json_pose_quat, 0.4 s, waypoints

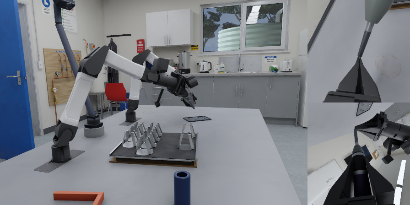R 414 192 192, 55 79 -26, -73 61 32, 33. L 449 295 105, 53 -48 -69, -84 -23 -49, 1. Camera 672 -941 344, -34 93 -16, 94 34 -3
{"right": {"position": [0.414, 0.192, 0.192], "rotation": [0.486, -0.244, 0.755, 0.368], "gripper": 0.033}, "left": {"position": [0.449, 0.295, 0.105], "rotation": [0.001, -0.680, 0.620, -0.392], "gripper": 0.001}}

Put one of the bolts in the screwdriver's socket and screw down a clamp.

{"right": {"position": [0.413, 0.192, 0.190], "rotation": [0.485, -0.246, 0.754, 0.368], "gripper": 0.023}, "left": {"position": [0.447, 0.295, 0.104], "rotation": [-0.002, -0.678, 0.626, -0.386], "gripper": 0.000}}
